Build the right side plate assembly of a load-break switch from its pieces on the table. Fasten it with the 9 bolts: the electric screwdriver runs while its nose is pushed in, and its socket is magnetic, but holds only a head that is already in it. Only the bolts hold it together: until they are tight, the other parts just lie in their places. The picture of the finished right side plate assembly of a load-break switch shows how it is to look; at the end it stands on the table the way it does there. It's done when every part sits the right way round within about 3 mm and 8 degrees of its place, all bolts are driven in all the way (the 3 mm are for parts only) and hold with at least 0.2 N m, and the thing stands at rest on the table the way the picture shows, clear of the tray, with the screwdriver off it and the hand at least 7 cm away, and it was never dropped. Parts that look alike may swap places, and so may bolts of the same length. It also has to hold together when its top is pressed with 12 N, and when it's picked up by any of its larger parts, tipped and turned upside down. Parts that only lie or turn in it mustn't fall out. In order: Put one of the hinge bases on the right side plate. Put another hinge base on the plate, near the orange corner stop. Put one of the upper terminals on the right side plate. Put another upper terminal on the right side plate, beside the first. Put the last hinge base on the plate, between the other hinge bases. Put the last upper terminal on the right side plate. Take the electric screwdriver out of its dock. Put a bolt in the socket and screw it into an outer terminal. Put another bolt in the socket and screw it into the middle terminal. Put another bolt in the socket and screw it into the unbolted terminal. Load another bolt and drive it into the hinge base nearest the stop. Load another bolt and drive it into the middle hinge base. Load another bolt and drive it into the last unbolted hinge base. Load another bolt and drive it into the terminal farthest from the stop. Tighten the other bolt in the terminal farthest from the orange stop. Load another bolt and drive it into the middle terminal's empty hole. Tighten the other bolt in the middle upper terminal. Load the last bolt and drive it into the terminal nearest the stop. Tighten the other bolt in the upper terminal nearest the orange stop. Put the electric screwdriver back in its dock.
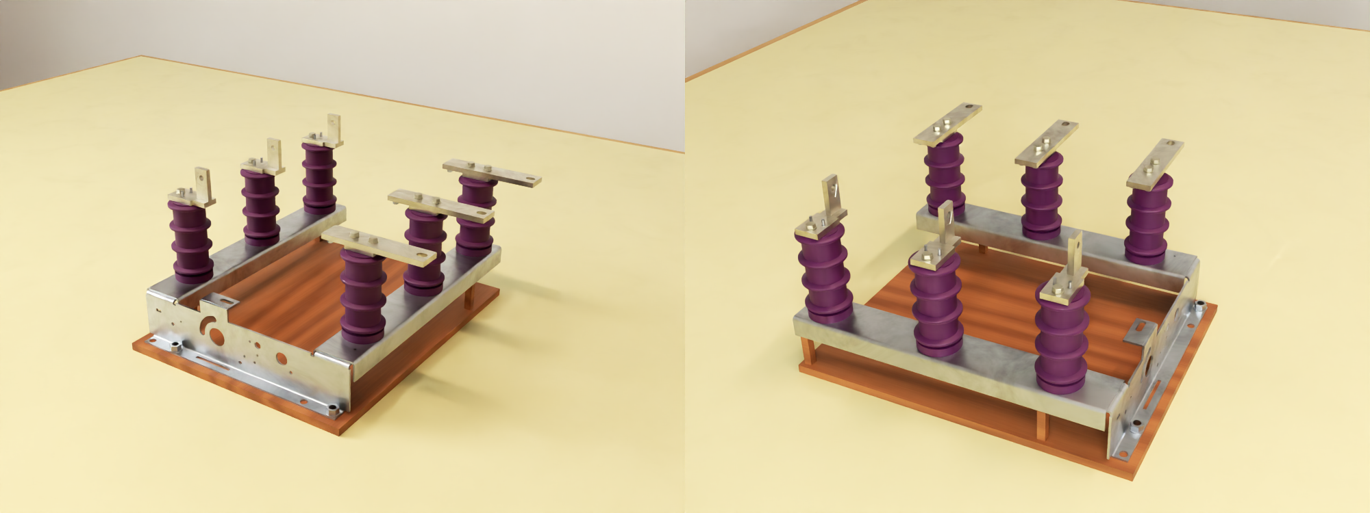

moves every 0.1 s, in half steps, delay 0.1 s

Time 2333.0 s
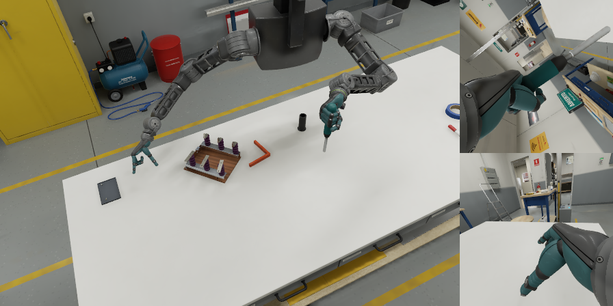C546 R366804528523573436411489456070t515488623i515601625m506543574r490540566e426743639 L576706476526504403597496526000t536437603i520464569m506465569r491468563e649734583

R446460433512518507500
R442452440514520505500
R439446445513524503500
R439440453515526501500
R441434463516526498500
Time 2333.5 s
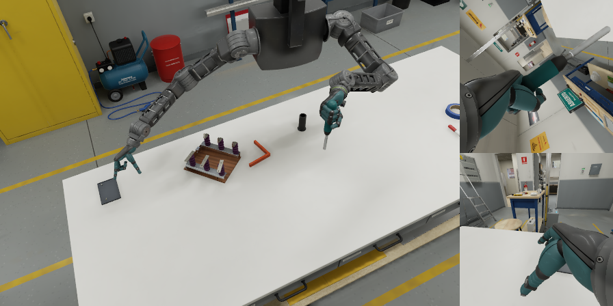C546 R350793511509581442405489470070t515488623i515601625m506543574r490540566e422743619 L575704476526504403597496526000t536437603i520464569m506465569r491468563e649733582

R444426475516528496500
R447422484515530492500
R452420497516528490500e478430444
R456420507516528488500
R464428513516524488500
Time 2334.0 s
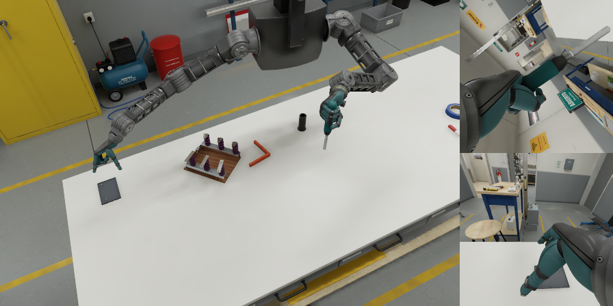C546 R335774505501588453400498494070t515488623i515601625m506543574r490540566e417729601 L576704476526504403597496526000t536437603i520464569m506465569r491468563e649733582

R473442517514520488500
R483456514508514492500
R490472511505510495500
R497488505
hold
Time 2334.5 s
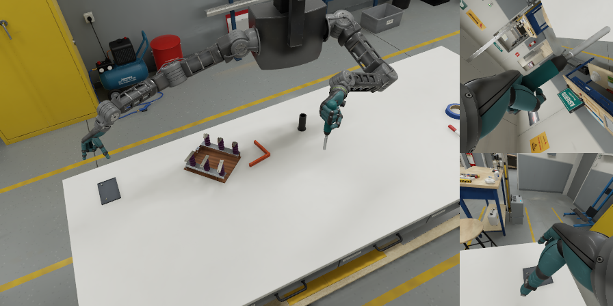C546 R328760509502592462401507511070t515488623i515601625m506543574r490540566e415716592 L575704476526504403597496526000t536437603i520464569m506465569r491468563e649733582

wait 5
R500500500
Li501492487
R500502500 L500500500
R500506500 L500506500
R500516500e498512500 L500514500e500518500
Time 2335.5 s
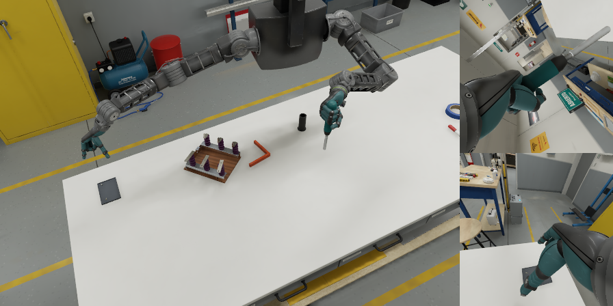C546 R328759509502592462401507512070t515488623i515601625m506543574r490540566e415716592 L576704476526504403597496526000t536437603i520464569m506465569r491468563e649733582

R500524500e498524500 L500524500
R500532500e500534500 L500532500e501534498
R500540498e500540498 L502538500e501540498
R500550498e500550498 L500548500e501548498
R500554500e500556500 L500554500e501554498
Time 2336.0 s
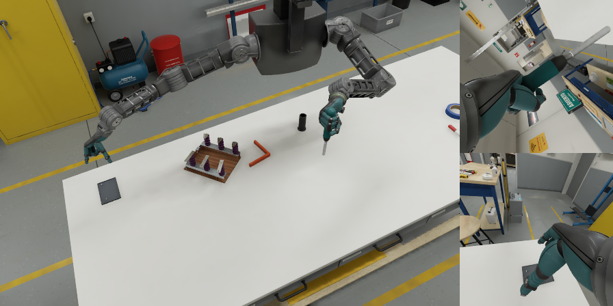C546 R328768509502592462401507512070t515488623i515601625m506543574r490540566e415723592 L576714476526504403597496526000t536437603i520464569m506465569r491468563e649741582

R500560500e498562500 L500560500e501562498
R500566500e498568500 L500564500e503568495
R500570498e496574501 L500566498e504572493
R500572498e493578504 L500570498e505578488
R500574498e489582505 L500574500e509582485
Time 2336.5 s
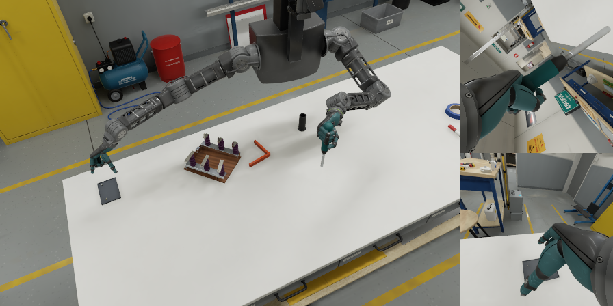C546 R329786509502592461401507511070t515488623i515601625m506543574r490540566e416740592 L576731476526504403597497525000t536437603i520464569m506465569r491468563e648757584

R500576498e485584506 L500576500e512586481
R500574498e482586509 L500572500e515588476
R497570497e478588510 L500570500e517590469
R497568497e476588510 L500566500e518590465
R497564497e472588511 L500562500e521590462
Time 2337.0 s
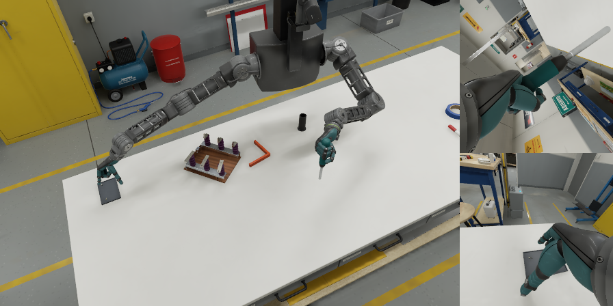C546 R329807509501592461401506511070t515488623i515601625m506543574r490540566e418758591 L576752476526504403597496526000t536437603i520464569m506465569r491468563e647775587

R497558495e468586514 L500556500e522588457
R497552495e466582514 L500552500e524584455
R495544495e465576515 L500542498e525578453
R495536495e465568515 L500534498m499489491e527570450
R495526495e465560515 L500526500e527560452
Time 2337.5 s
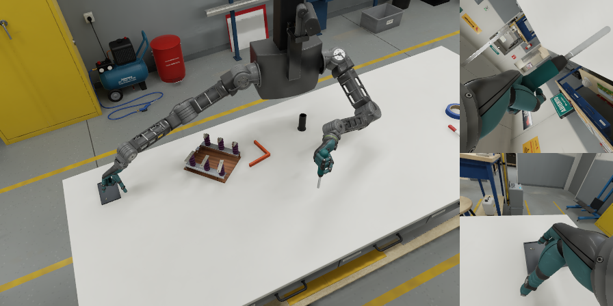C546 R329821510501592461401506511070t515488623i515601625m506543574r490540566e419772590 L576766476526504403597496526000t536437603i520464569m506465569r491468563e646790588

R497518495e466550514 L500518500e526550454
R497510497e468536514 L500508500e522538457
Re472524513 Le521526462
Re478516510 Le517518469
Re483510506 Le513512476
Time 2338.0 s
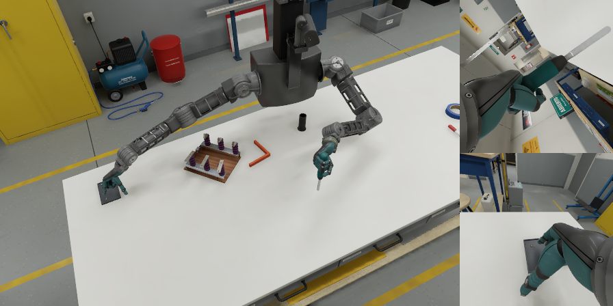C546 R329824509501592461401506512070t515488623i515601625m506543574r490540566e417779592 L576769476526504403597497526000t536437603i520464569m505465569r491468563e648797585

hold
Lm500489491
Li501492488
hold
hold
